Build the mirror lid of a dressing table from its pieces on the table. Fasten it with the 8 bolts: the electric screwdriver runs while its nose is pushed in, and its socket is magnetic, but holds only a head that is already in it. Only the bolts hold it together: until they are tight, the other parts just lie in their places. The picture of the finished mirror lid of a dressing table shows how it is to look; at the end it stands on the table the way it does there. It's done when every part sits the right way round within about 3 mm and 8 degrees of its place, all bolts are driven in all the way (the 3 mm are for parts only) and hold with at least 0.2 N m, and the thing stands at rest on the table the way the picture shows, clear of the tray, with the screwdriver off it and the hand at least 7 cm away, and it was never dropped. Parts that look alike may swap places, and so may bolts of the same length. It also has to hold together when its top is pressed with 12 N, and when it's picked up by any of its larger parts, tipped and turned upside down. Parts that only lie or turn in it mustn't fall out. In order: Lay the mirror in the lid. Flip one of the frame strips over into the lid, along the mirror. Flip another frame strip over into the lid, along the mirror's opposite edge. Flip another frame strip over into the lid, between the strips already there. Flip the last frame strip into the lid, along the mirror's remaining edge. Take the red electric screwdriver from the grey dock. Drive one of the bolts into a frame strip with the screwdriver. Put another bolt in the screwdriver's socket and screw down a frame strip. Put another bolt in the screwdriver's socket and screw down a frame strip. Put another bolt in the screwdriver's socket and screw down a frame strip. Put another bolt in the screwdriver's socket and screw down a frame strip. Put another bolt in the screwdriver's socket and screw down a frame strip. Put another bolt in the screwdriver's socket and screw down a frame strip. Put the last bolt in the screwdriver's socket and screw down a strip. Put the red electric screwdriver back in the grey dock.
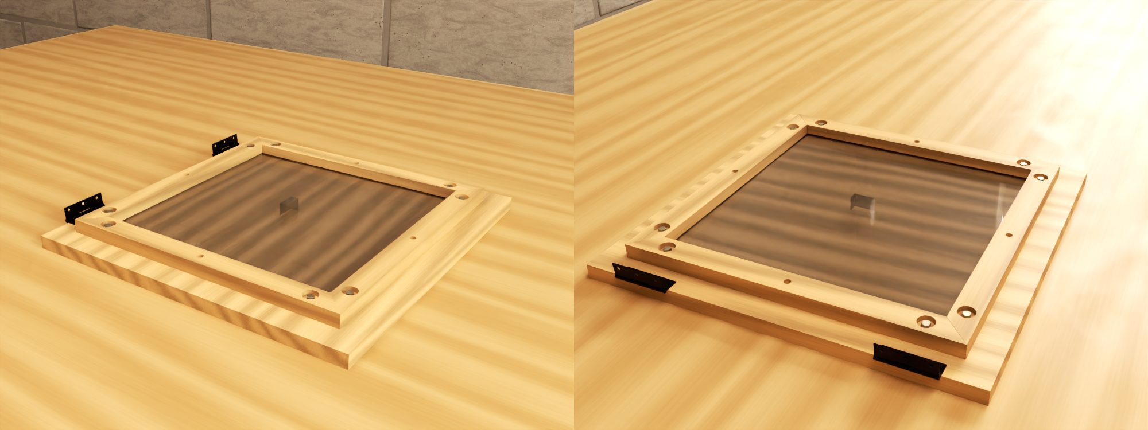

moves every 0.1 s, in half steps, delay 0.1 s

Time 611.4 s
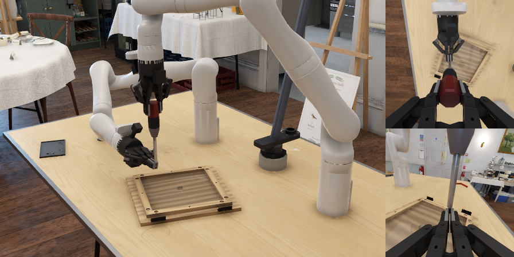C522 R468680617562512422423489437002e409646753 L468635617501600500581499559032e544550592

R503500502511500488500
R503502504506500494500 L500498500503498499500
R502502501502500497500 L500498500501484498500
R499502497 L498498499500468500500
L500498500500462500500
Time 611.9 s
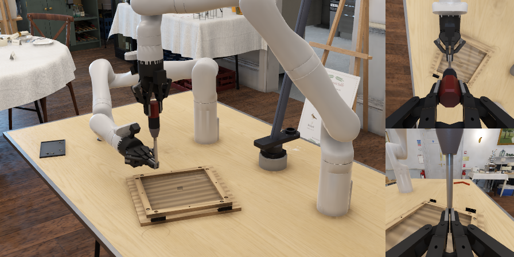C522 R468680618563512423423500437002e408644752 L468635616502600500576498566032e543550592

L500496500502462501500
L500496500502462501500
L499498502500460500500
L499498502500460500500
L500498500500462500500
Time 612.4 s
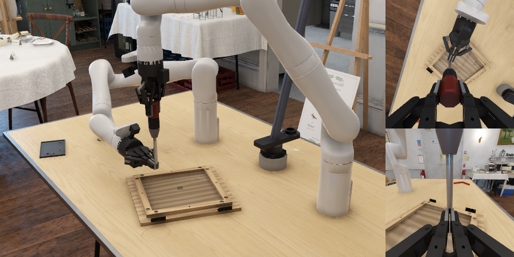C522 R468680618563512423423500437002e408644752 L468635616501600500546499589032e544550594

L500496500502462501500
L500496500502462501500
L500496500500462500500
L500498500500462500500
L500498500500460500500
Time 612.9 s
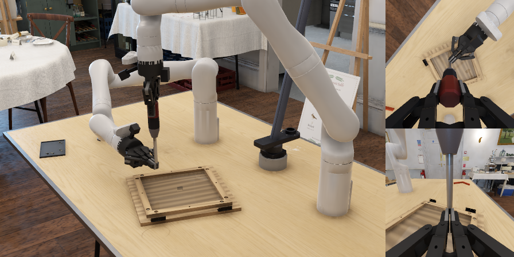C522 R468680618563512423423500437002e408644752 L468635615500600500512500599032e544549596

R500500500 L500498500500460500500
L500496500500462500500
L501496498500464500500
R500498500 L501498498502478501500
R500498500
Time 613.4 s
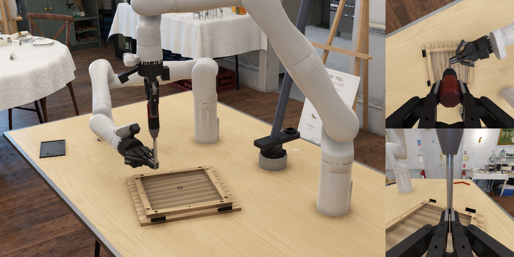C522 R468680618563512423423500437002e408644752 L468635615500600501477499597032e545549599

hold
R500498500 L500498500500500500500
hold
hold
hold
L500500500
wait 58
R501500498500500500514
R501500498500500500508
hold
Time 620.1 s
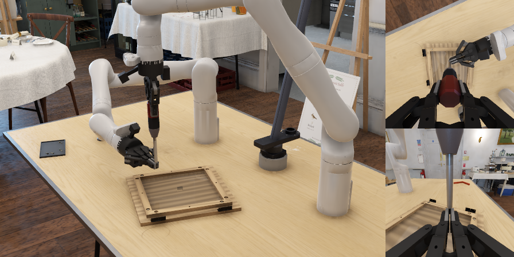C522 R468680618563512423423500437003e408643752 L469635615500600500476500597032e545549599

hold
R499500502
R490500513
R478498527
R456498542504500505503 L506494506
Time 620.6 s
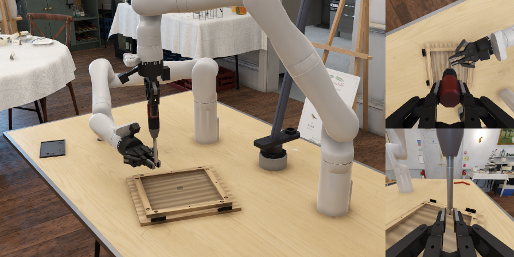C522 R468679619563512423423500437014e408643753 L469635615499600501476499597032e545549599

R442500555510500510500 L515492515
R425504561516500516500 L533500532
R419506560523498520495 L550512546
R416506561526498524500 L562518557
R416508565526498524500 L565518559
